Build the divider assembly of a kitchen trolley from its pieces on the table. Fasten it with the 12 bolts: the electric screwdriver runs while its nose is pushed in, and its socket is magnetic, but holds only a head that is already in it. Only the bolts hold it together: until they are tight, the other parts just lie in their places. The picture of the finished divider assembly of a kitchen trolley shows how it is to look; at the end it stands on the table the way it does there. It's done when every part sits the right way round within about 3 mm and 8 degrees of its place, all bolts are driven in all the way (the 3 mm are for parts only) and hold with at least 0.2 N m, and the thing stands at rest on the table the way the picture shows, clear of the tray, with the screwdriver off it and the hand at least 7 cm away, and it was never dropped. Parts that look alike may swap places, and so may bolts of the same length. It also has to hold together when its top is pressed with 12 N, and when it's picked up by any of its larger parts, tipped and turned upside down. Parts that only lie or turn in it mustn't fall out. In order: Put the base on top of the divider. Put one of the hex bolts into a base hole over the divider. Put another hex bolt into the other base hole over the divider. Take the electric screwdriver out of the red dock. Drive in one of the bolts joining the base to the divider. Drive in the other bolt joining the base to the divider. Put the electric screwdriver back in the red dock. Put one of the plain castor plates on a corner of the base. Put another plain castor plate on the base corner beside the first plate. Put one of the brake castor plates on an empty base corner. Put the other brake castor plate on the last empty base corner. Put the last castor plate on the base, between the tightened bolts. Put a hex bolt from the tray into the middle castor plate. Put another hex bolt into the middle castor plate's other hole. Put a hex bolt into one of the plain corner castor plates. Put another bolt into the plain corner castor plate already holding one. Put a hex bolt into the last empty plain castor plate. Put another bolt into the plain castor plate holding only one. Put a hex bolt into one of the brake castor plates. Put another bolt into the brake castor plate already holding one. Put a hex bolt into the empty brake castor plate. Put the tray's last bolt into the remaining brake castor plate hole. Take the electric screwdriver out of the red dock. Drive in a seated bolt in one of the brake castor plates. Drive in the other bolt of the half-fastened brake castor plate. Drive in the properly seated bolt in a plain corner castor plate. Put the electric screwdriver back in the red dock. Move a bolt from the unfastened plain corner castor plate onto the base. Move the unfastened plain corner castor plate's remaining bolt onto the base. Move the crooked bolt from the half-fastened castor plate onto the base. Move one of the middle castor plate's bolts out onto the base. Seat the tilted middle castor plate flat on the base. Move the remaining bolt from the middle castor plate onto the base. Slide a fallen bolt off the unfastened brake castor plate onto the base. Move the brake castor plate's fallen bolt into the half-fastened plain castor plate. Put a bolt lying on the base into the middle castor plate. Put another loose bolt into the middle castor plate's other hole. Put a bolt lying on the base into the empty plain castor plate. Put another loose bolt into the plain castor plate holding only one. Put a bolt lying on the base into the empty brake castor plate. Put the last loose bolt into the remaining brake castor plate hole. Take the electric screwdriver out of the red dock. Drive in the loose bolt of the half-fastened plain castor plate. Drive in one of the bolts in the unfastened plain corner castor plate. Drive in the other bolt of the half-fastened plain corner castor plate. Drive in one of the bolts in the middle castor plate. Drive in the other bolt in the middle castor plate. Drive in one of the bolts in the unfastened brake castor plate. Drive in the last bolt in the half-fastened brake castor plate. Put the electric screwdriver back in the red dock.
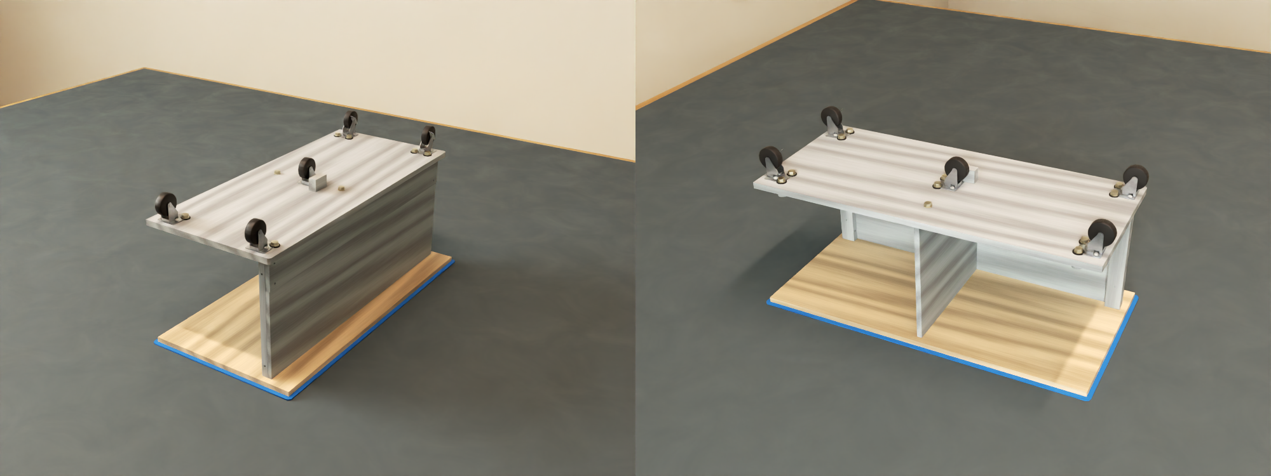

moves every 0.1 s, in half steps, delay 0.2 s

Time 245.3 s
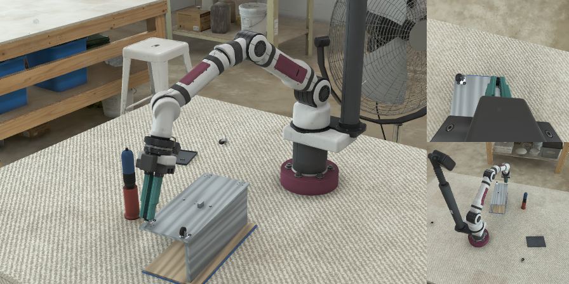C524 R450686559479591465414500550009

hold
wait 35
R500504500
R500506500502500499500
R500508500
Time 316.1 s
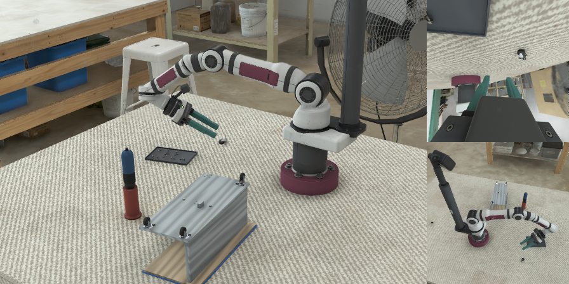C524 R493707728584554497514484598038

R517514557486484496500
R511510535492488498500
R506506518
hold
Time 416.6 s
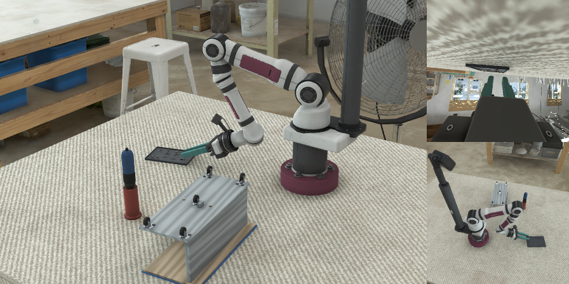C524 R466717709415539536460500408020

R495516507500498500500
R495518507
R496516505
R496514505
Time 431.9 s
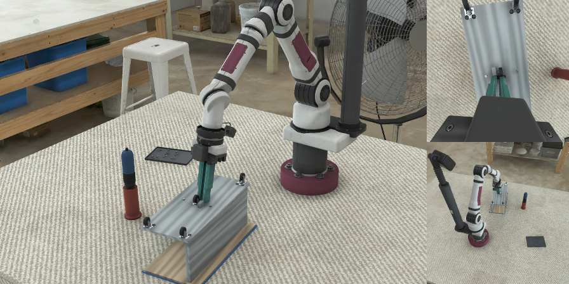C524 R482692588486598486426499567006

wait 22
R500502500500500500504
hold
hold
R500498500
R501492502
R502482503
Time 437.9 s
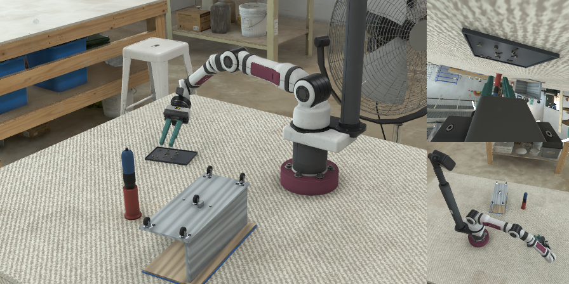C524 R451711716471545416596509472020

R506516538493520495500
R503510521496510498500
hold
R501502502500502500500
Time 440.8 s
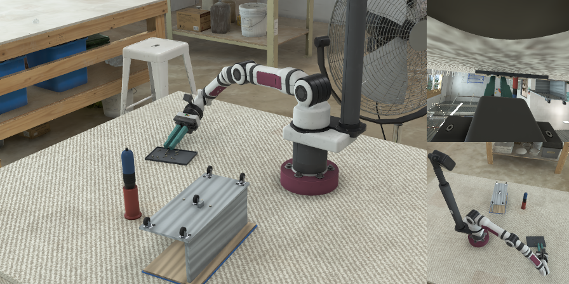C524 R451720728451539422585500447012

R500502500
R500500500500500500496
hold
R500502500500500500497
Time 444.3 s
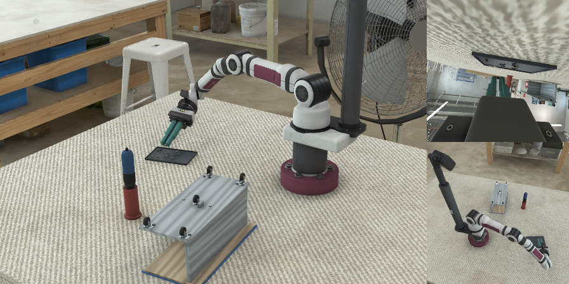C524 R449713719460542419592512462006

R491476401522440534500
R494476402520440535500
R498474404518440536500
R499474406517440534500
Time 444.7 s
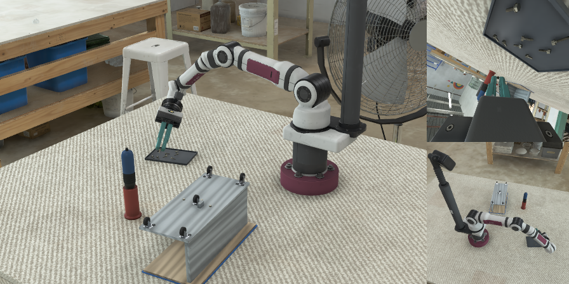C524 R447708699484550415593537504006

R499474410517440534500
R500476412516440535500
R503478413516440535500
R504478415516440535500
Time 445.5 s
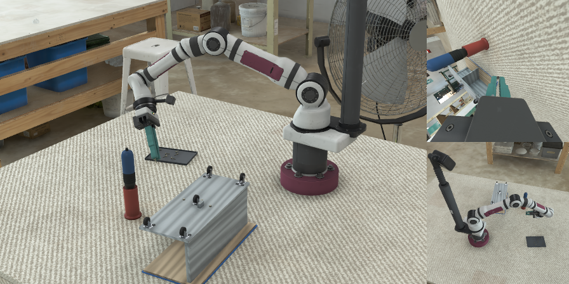C524 R448698661521572434526561574006

R513476419506440534500
R516476419503440533500
R520478419502438531500
R525480419499436531500
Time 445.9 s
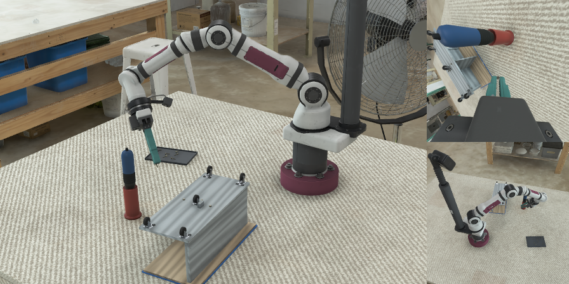C524 R451693643528582449476557579006

R530482420498436529500
R533482421497438527500
R536484422495438528500
R537484423495438528500
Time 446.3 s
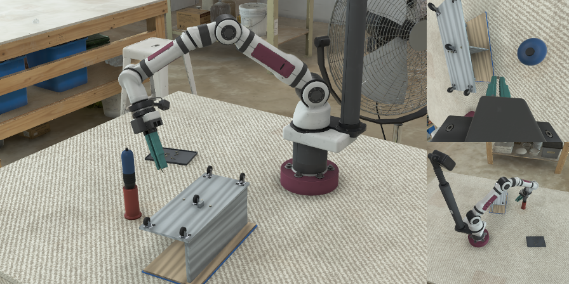C524 R456689626529589463431546556006

R538484425495438528500
R541486428496436530500
R543486431496438530500
R544486433496440530500
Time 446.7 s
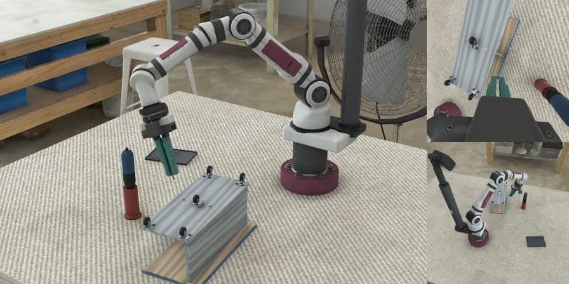C524 R464685609524593474406529517006

R540494442496448525500
R534504450496458521500
R525514463496470514500
R517522477498484508500
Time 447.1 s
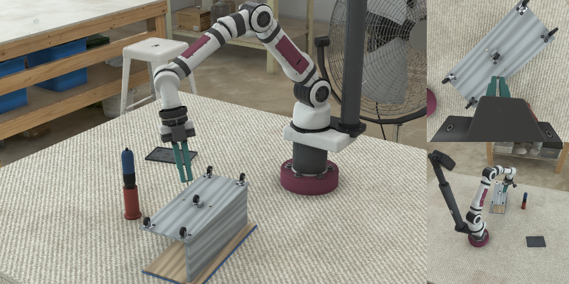C524 R474683596513597480404508473006

R507522489499494503500
R504518495
R501510497
hold
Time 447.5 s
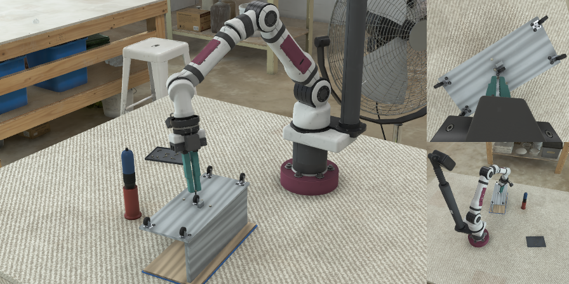C524 R478687590509598481409501459006

hold
hold
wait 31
R502504499
R501506497
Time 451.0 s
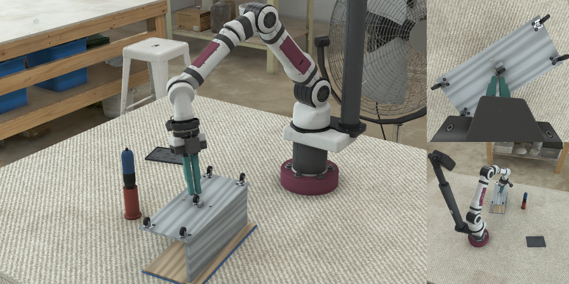C524 R478688590510598480409501459006

R501508497
R502506499
R500506500
R500506500
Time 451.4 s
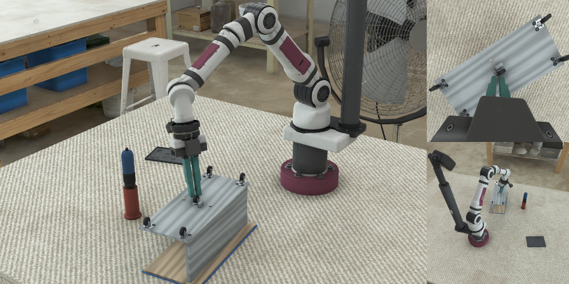C524 R478690589510598480409501459006

hold
hold
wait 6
R497502499498500501500
hold
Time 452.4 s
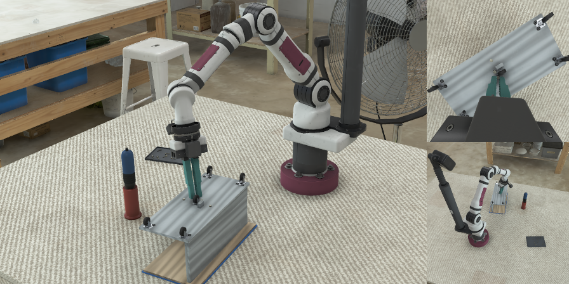C524 R478690589510598480409501459006

R498504501
hold
R500504500
hold
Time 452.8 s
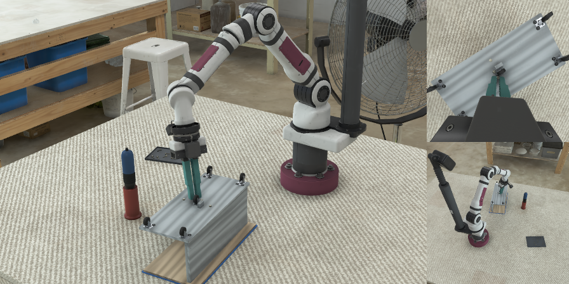C524 R478691589509597480409500459006

R500504500
hold
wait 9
R502504499501504502500
R503504501501508502500
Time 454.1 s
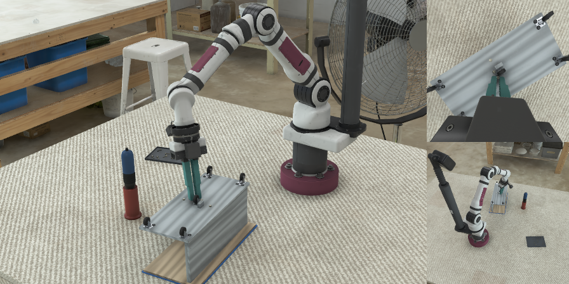C524 R478691589509597479409500459006

R503504501502510499500
R503504501502514499500
R503504501500518500500
R501504502500520500500
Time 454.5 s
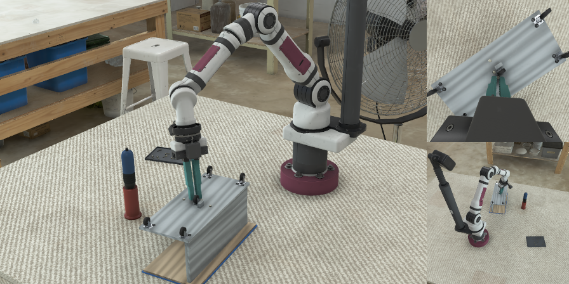C524 R478691589508598479406500465006

R501502502500520500500
R501502502500518500500
R501502502502514499500
hold
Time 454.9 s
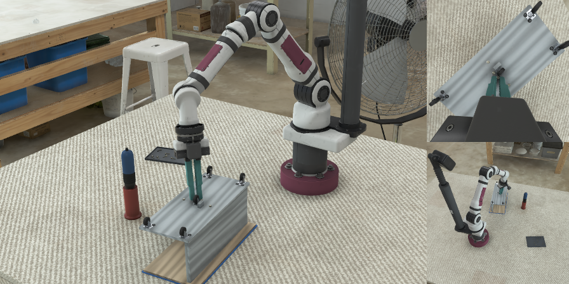C524 R478692589504597478402499479006

hold
hold
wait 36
R501502502500500500504
hold
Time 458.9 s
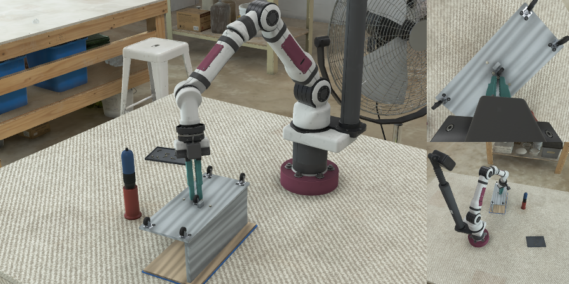C524 R478692589504597478401500483006

R498500501
R498496501
R499490503
R500480504
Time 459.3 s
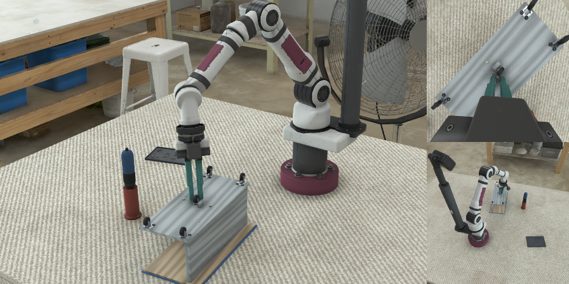C524 R478692590504597478401500483010

R499472510502502499510
R493470520500510493500
R486474531497522488500
R478488545496536481500
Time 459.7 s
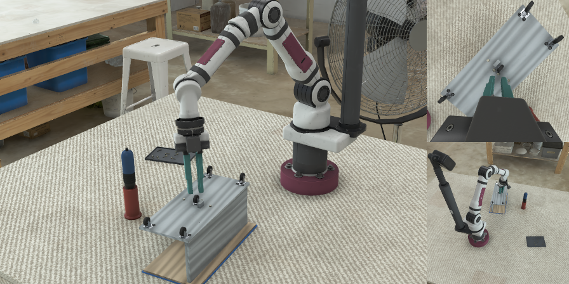C524 R478687591504598478401501484020

R471500558497546474500
R468510565495554471500
R469514566494558469500
R470516568493560467500
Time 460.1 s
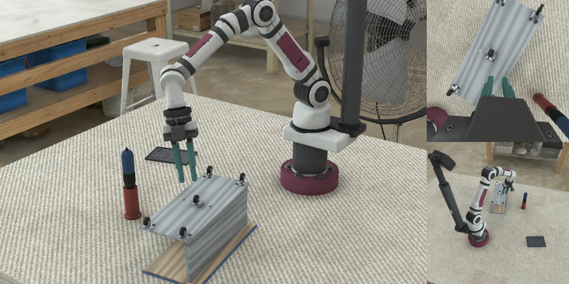C524 R473685602512595473402516512020

R470516568492560466500
R471516570492560466500
R472516572492560466500
R473516573490560467500
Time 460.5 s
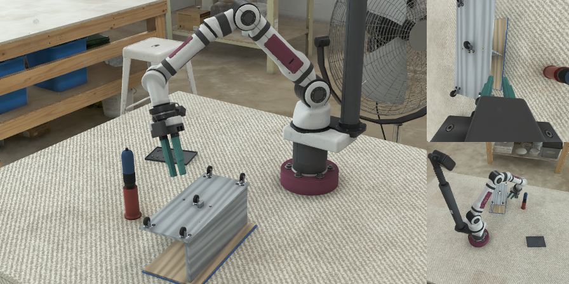C524 R466688616521589460424541550020

R473516573489558465500
R474518575489558465500
R474518575487560466500
R475518577487558466500
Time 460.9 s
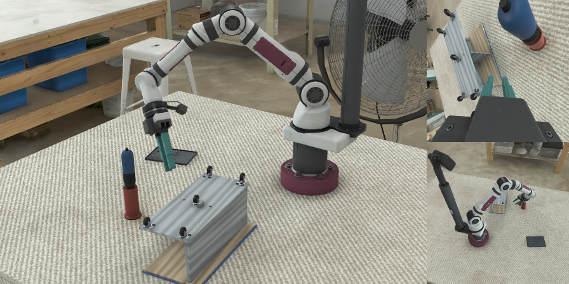C524 R460692632522579443465561571020

R476518578487558466500
R476518578487558466500
R477518580485558467500
R479518584484558468500
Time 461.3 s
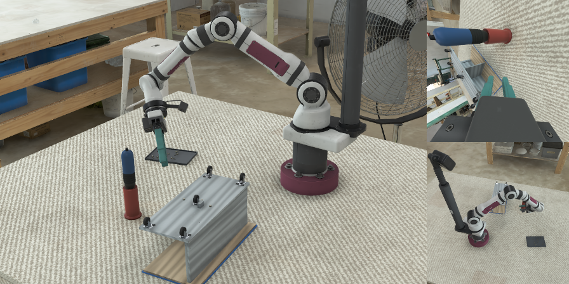C524 R454696649513568428514571570020

R480518585483558466500
R482520589482558464500
R486520591480558465500
R487518593478558466500
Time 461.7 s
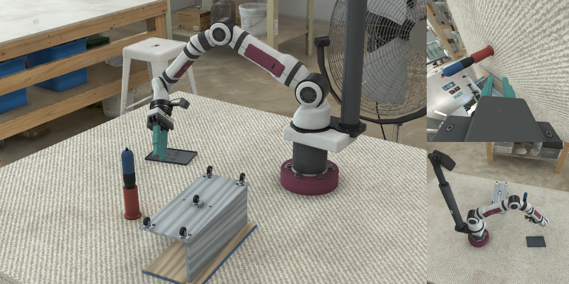C524 R449699667496557418557569545020

R488518595479556468500
R490518598478556466500
R491520600477556467500
R494524602475556468500
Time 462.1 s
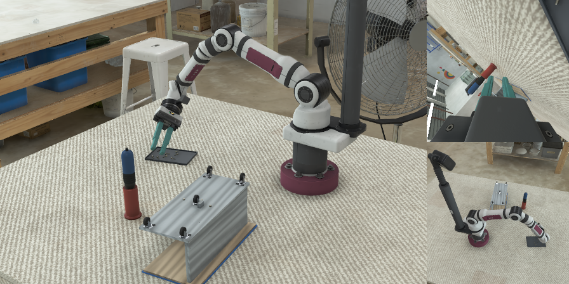C524 R446703687474547416584554505020

R497528603475556468500
R500532604475556468500
R500536604473556469500
R503536593475550473500
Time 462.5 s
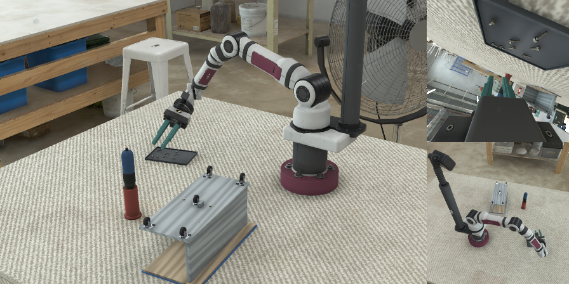C524 R445708709452541422587529461020

R505532580480544477500
R503522558487532485500
R502514536492520491500
R500506516497510495500
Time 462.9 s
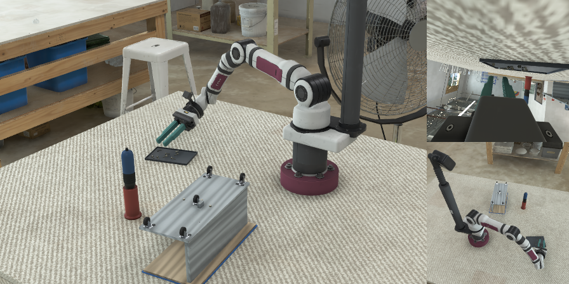C524 R446715727435539435572504431020

R501502506499504498500
hold
hold
hold
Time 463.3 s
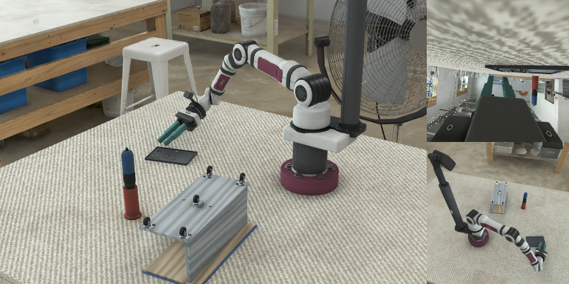C524 R446716731432539438568500426020

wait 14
R500500500500500500494
R497502499500502500500
R496506498500508500500
R495512496500512500504
R493516495500512500500
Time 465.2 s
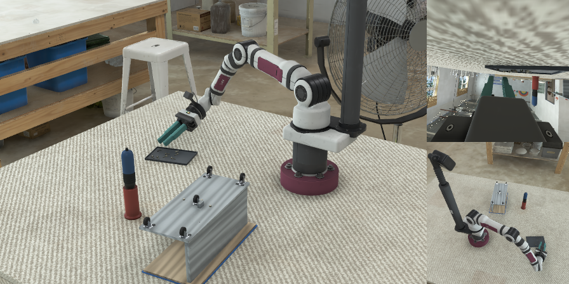C524 R446717730432539439567500426014

R492518498500510500500
R494518497
R496514498
R499508498502502499503
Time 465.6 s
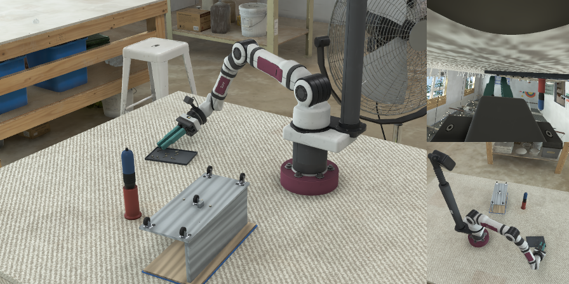C524 R445720730427539444561500420013

R500504500
R500502500500500500500
R500502500500500500496
hold
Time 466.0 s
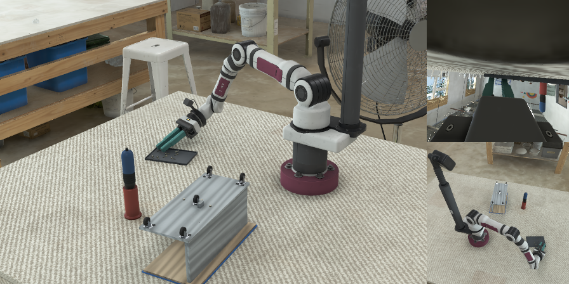C524 R444721729426540445560500420016

hold
R500502500500500500496
hold
R500502500500500500497
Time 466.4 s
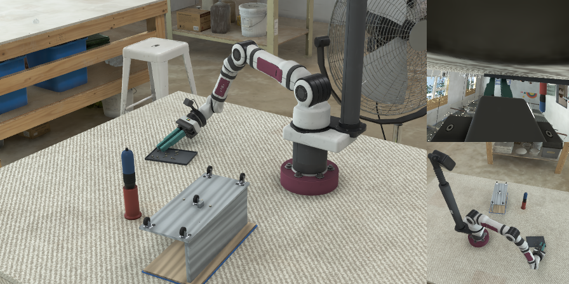C524 R444721729426539445560500420007

hold
hold
hold
hold
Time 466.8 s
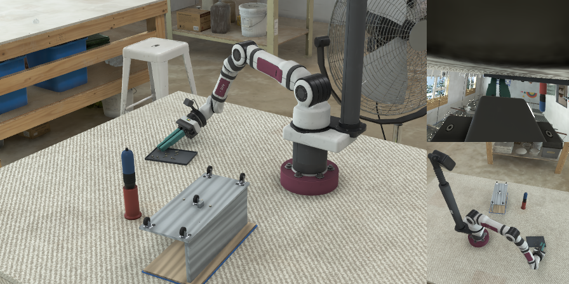C524 R444721729426539445560500420006

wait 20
R500498500
R500494500
R498482497500498500500
R495472491503494501500
R487466477506488506500
R479464459510478510500
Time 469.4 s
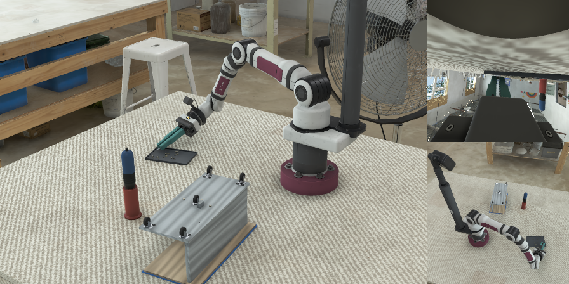C524 R444719729427539445560501420006

R470466436514468517500
R463470415517458522500
R462472402519452528500
R463472396520450530500
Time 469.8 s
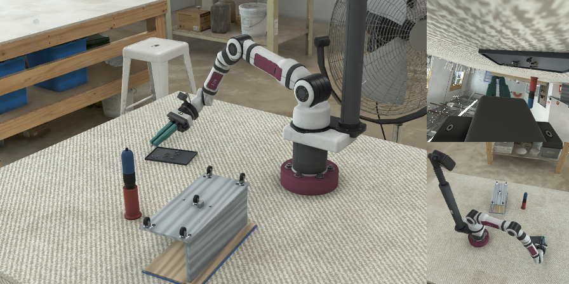C524 R439712718434538435573513433006

R468472396518450531500
R471472397518450531500
R473472398517450534500
R475472397516450535500
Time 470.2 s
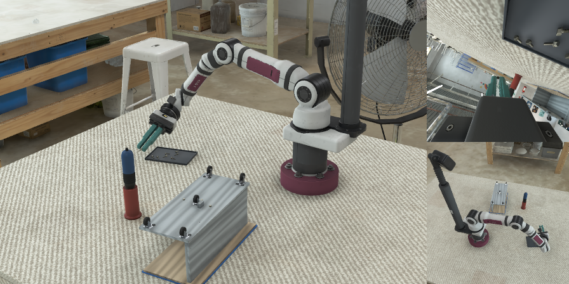C524 R432706696453536420586538467006

R475472397516452535500
R477472396517452534500
R477474396518454536500
R475478397518456536500
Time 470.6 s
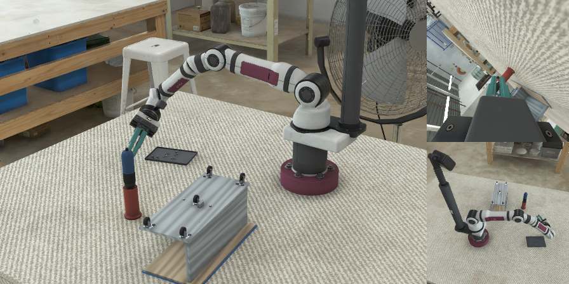C524 R427700674475538411579561504006

R476480398518456536500
R479482399521458536500
R480482398522460538500
R482482397521460541500
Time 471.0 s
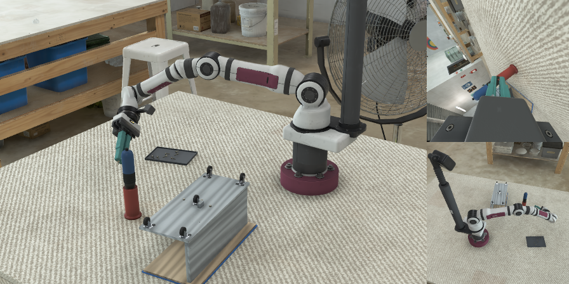C524 R422695652494547412554576536006

R485482398522458543500
R490480399523458544500
R496480401523456544500
R501480402523454544500
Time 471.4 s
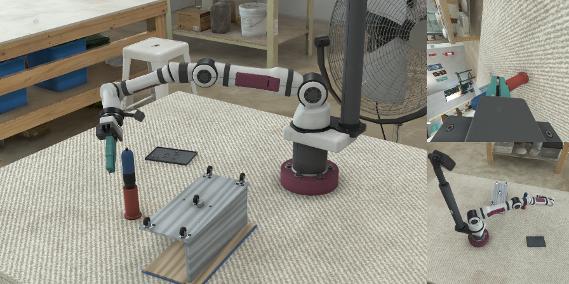C524 R419691630504560420515578560006

R510480404523452544500
R519480408522450543500
R526480413521448541500
R534484418522446538500
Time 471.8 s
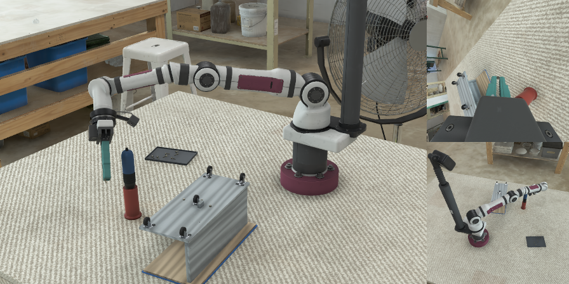C524 R421687609508575434467564569006

R540488421523444535500
R547490425523444533500
R554492425524444530500
R557494428526442529500
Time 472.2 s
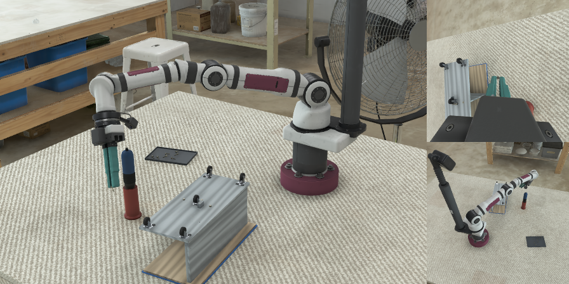C524 R429684592509587451427539556006

R558496429526442529500
R558496429525442527500
R554500437523448524500
R546508448518458520500
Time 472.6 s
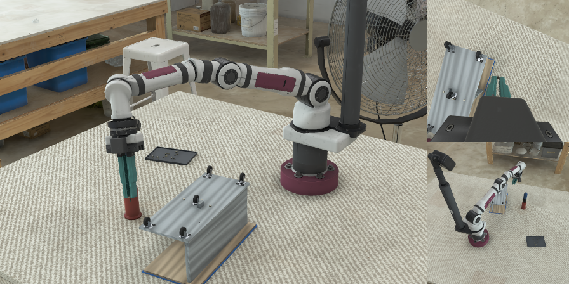C524 R442683577505596471404512523006

R534516462512472514500
R518524476507484508500
R508524486
R501518495500498500500
